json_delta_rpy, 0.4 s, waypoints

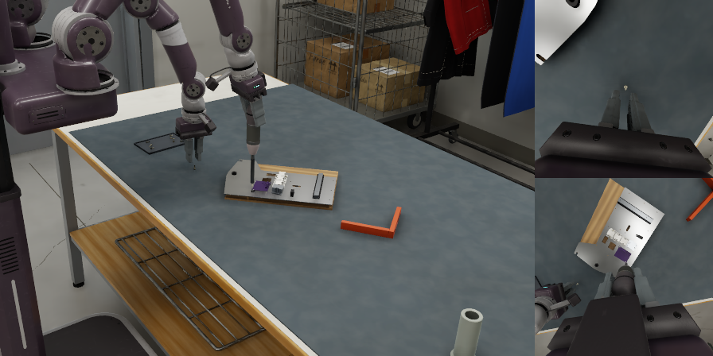R 482 -225 231, 25 -2 -97, -8 -100 0, 36. L 438 21 39, 0 7 -100, -98 18 1, 18. Base. Camera -435 -1485 845, 54 71 -45, 80 -60 2

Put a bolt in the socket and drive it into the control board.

{"right": {"position": {"x": -0.2, "y": -0.4, "z": 1.1}, "grip": 0.28}, "left": {"position": {"x": -3.4, "y": -19.6, "z": -13.3}, "rotation": {"roll": 1.3, "pitch": -0.3, "yaw": 6.7}, "grip": 0.14}, "base": {"forward": 0.1, "left": -0.1, "turn_left": 0.0}}
